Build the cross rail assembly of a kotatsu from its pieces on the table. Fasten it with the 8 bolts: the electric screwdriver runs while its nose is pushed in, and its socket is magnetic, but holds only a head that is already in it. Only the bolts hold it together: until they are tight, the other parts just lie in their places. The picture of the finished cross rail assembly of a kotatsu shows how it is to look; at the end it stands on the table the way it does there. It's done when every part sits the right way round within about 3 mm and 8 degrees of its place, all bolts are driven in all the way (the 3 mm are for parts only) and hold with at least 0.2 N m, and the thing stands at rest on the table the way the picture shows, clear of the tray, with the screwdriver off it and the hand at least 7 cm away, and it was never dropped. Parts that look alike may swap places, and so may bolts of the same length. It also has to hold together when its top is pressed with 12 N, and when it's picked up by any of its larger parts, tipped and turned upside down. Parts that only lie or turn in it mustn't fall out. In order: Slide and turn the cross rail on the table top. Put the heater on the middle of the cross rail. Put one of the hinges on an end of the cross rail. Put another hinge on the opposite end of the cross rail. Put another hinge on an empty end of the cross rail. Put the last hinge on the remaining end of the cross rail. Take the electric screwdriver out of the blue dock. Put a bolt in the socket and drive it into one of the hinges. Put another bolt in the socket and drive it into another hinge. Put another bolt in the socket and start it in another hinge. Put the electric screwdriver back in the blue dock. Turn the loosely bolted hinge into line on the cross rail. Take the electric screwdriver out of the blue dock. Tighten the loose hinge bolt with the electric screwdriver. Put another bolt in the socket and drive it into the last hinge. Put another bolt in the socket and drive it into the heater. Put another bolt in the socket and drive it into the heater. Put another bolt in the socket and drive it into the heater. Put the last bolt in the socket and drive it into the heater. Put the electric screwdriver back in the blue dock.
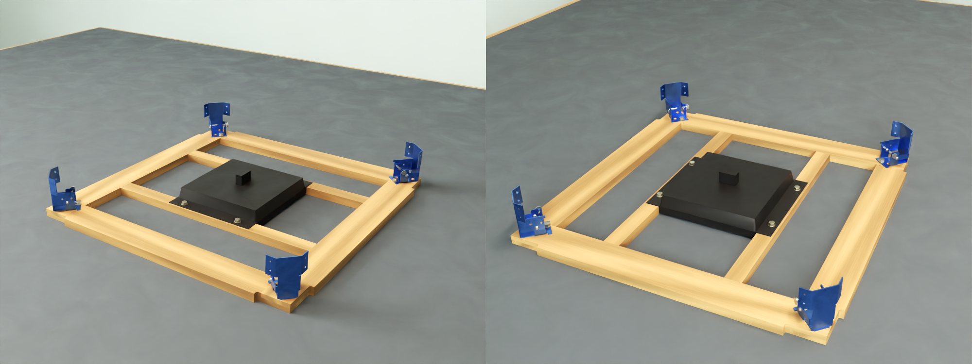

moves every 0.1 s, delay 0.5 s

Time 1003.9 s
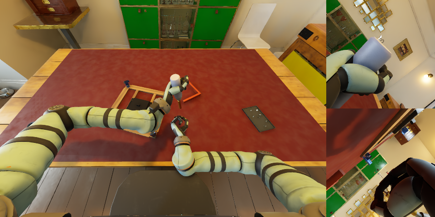C557 R521615310557497582418512557000t514535590i516543592m505537553e588609262 L519566323596474513515508402000t530445585i517470560m504471559e412581291 E500546

hold
Lm501489489
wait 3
Lt498494496
hold
Lm500489489
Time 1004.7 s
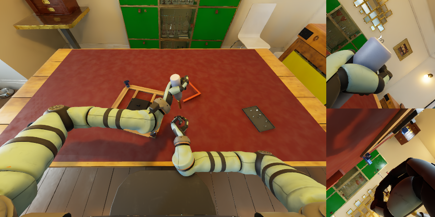C557 R521615310557497582418512557000t514535590i516543592m505537553e588609262 L519566323596474513515508402000t530445585i516470560m505471559e412581291 E500546

Li502493485
hold
Lm499489488
hold
hold
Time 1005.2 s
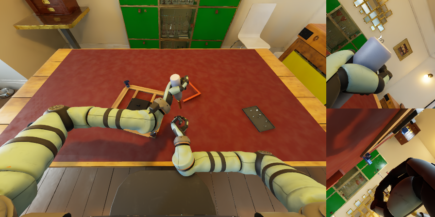C557 R521615310557497582418512557000t514535590i516543592m505537553e588609262 L519566323596474513515508402000t530445585i516470560m505471559e412581291 E500546

hold
Lm500489489
hold
hold
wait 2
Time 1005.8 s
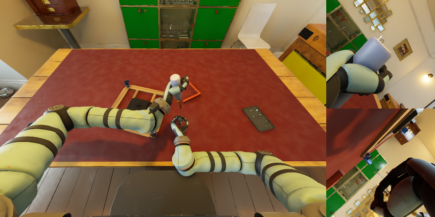C557 R521615310557497582418512557000t514535590i516543592m505537553e588609262 L519566323596474513515508402000t530445585i517470560m504471559e412581291 E500546

hold
hold
hold
hold
hold
Lt498494497
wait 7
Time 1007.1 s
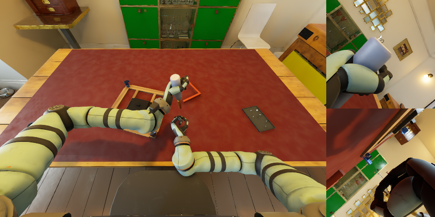C557 R521615310557497582418512557000t514535590i516543592m505537553e588609262 L519566323596474513515508402000t530445586i517470560m504471559e412581291 E500546

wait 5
Lt498493495
hold
Lm501489489
hold
Lt498494496
hold
hold
Lm500489489
hold
Lm499489489
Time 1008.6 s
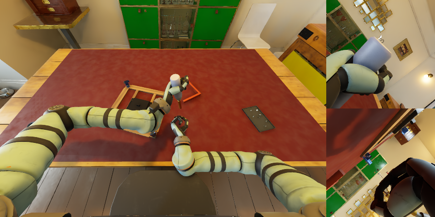C557 R521615310557497582418512557000t514535590i516543592m505537553e588609262 L519566323596474513515508402000t530445585i517470560m505471559e412581291 E500546

hold
hold
Lt498494497
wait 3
Lt498494496
hold
hold
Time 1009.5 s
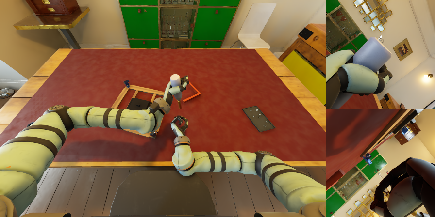C557 R521615310557497582418512557000t514535590i516543592m505537553e588609262 L519566323596474513515508402000t530445586i517470560m504471559e412581291 E500546

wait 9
Lm501489489
hold
hold
hold
hold
hold
Lm499489489
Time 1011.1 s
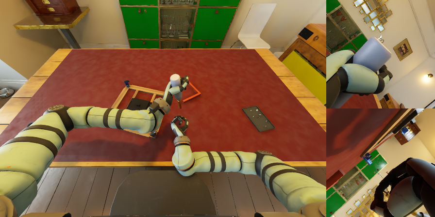C557 R521615310557497582418512557000t514535590i516543592m505537553e588609262 L519566323596474513515508402000t530445586i517470560m505471559e412581291 E500546

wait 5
Lt499494496
hold
hold
hold
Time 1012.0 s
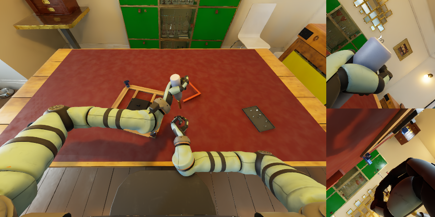C557 R521615310557497582418512557000t514535590i516543592m505537553e588609262 L519566323596474513515508402000t530445586i517470560m504471559e412581291 E500546

hold
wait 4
Lm501489489
Lt498494497
hold
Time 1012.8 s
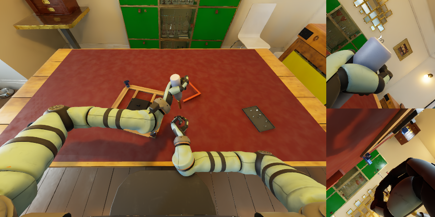C557 R521615310557497582418512557000t514535590i516543592m505537553e588609262 L519566323596474513515508402000t531445585i517470560m504471559e412581291 E500546

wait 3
Lm499489489
Lt498494496
hold
hold
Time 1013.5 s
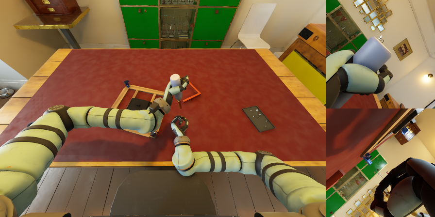C557 R521615310557497582418512557000t514535590i516543592m505537553e588609262 L519566323596474513515508402000t531446586i517470560m505471559e412581291 E500546

hold
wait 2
Li501492485
hold
hold
